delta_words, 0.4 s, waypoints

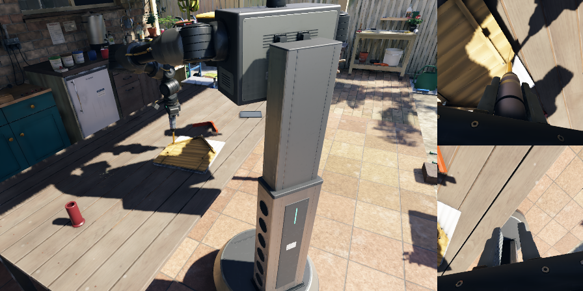R 185 530 1374, 0 100 0, 93 0 38, 25. L -266 611 1258, -8 99 14, -41 -16 90, 32. Base. Camera 767, -2 51 86, 100 4 0

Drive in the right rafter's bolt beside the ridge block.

R right 0 L right 14 down 6 near 23 tipaway 10 tipleft 6 close 32 B500500500
